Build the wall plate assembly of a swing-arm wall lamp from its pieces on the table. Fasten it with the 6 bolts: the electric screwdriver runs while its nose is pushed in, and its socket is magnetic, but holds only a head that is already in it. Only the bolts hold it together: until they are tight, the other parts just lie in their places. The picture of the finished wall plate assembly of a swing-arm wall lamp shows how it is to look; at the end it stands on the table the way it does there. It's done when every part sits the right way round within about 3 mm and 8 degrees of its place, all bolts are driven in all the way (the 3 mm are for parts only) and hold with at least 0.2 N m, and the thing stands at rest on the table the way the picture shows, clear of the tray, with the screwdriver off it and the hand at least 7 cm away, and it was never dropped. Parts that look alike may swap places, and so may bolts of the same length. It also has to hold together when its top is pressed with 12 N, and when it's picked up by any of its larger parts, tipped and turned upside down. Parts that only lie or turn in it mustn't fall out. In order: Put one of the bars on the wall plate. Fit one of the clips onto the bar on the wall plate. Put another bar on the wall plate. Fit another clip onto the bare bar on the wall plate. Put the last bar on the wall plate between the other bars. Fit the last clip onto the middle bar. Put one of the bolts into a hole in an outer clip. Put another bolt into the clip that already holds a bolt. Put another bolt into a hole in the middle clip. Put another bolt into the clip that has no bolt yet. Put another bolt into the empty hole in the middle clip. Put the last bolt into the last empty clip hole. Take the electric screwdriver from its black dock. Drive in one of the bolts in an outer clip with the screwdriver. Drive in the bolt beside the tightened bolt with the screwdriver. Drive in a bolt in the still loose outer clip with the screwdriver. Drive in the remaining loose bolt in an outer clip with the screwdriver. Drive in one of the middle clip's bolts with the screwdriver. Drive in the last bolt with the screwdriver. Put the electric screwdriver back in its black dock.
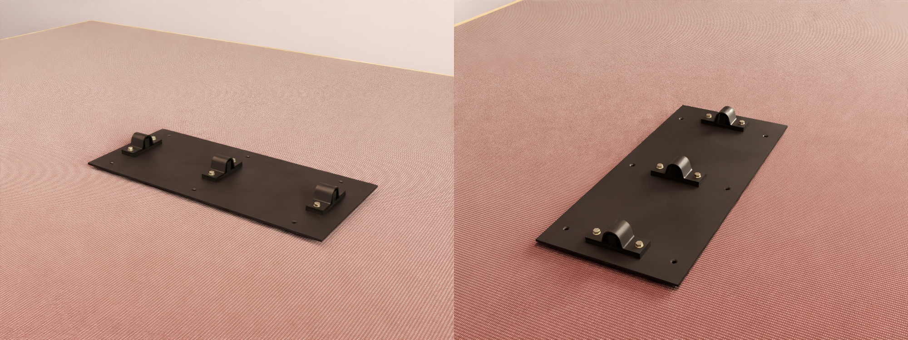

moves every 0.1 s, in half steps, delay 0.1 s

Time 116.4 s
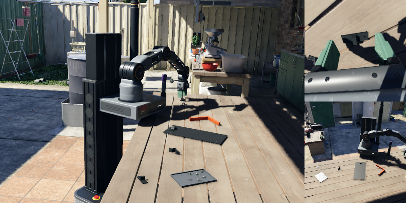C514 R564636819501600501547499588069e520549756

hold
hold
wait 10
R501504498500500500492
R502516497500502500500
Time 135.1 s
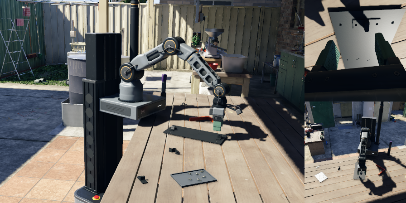C514 R591629627500600499472499404070e533530660

R479476608500456500500
R479482608502458501500
R482486607502458501500
R483488606502460501500
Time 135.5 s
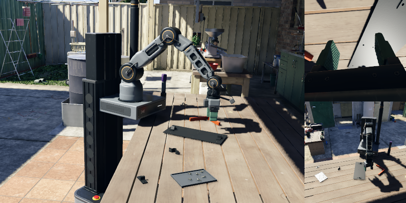C514 R586624649500600499505499400070e529518672

R482488607500460500500
R482490607500460500500
R483492608502462501500
R485494609503462499500
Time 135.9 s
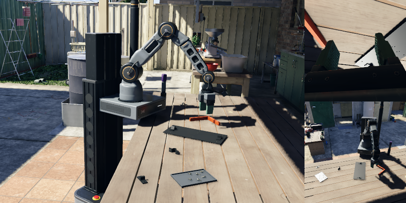C514 R582622672500600498534498406070e525511683

R484496611503462499500
R481496609502462501500
R483496606500462500500
R484498607500460500500
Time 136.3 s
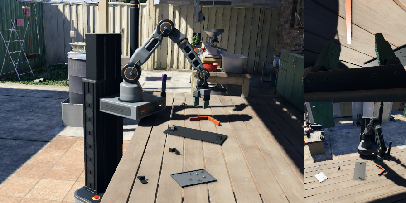C514 R579621696501600499559499419070e522508694

R482500610502462501500
R481500612502462501500
R481500612502462501500
R483500608503462499500
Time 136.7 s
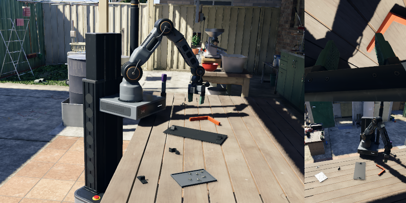C514 R575620719501600499579498439070e520507704

R484502607503460499500
R486504608502460501500
R485506609500460500500
R484510607500460500500
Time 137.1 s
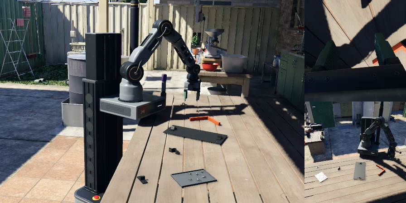C514 R571621742501600499593499464070e519509714

R483512606502460501500
R483514606502458501500
R483518606502456501500
R481526605502454501500
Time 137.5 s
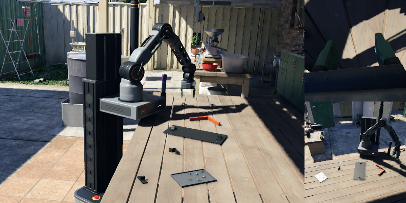C514 R567624764501600500600499494070e519513726

R482536594503456499500
R487550574503460499500
R495550548502472501500
R500536523500486500500
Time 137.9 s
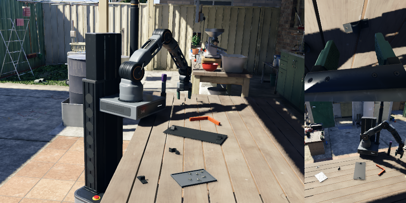C514 R563632782501600500597499525070e520522737

R503518506
hold
hold
hold
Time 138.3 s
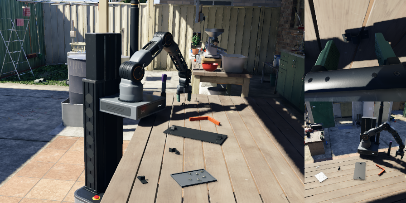C514 R564636784501600500596499528070e521526740

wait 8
R500506500500500500492
R500518500
R500528500
R500528500502502501500
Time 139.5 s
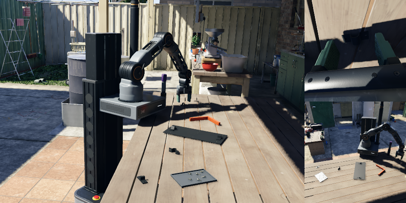C514 R564637784501600500596499528069e522527741

R500522500
R500514500
R500510500
hold
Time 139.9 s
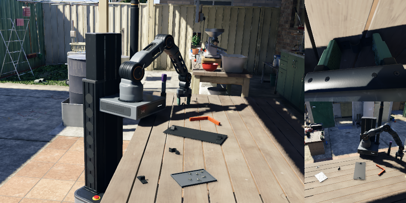C514 R564642784501600501596499527062e523530742

R501502498500500500460
R501502498500500500460
R500502500501500498460
hold
R502500501501498498460
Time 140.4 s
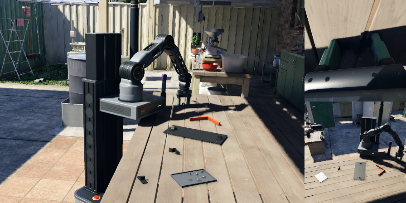C514 R563643784500600501596500527054e523531742

R503502499500498500490
R503502499500500500490
R503500499501500498490
hold
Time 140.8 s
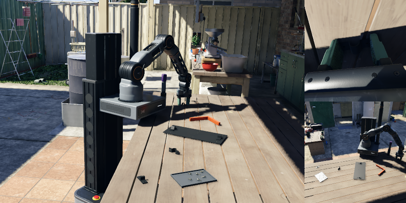C514 R564643784500600501596500527053e523531742

R500502500
R500502500
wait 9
R500500500
R500494500
R501484498500502500500
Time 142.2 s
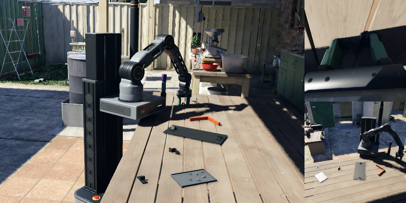C514 R564643784501600501596499527053e523530742

R502464485500510500500
R505450464500522500500
R510448434500534500500
R513456410499544502500
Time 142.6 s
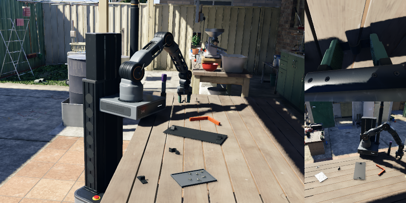C514 R564636781501600502598498520053e522525738

R517464399499546502500
R518470397497544501500
R517476394498542499500
R517478392498540499500
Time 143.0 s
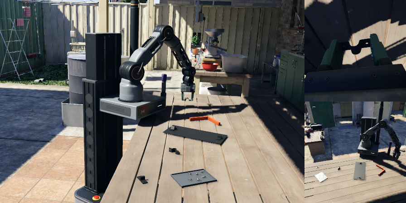C514 R568628761501600501599499488053e521515726

R518482393499540502500
R519486395499540502500
R520490394500540500500
R519490391498538499500
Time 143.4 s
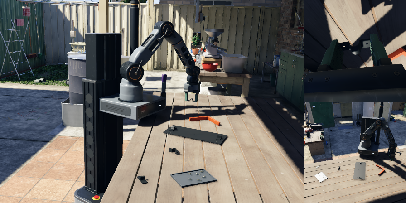C514 R572624738501600501591500459053e521510714

R517492392498538499500
R517492392498538499500
R515492391499538502500
R518494390499538502500
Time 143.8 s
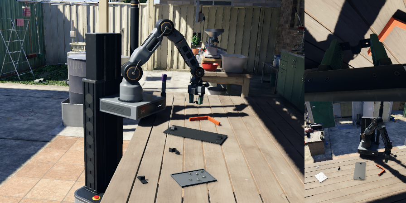C514 R576622715502600501576499435053e521508703

R519496391498538499500
R521498392498536499500
R520496394500536500500
R518496393500538500500
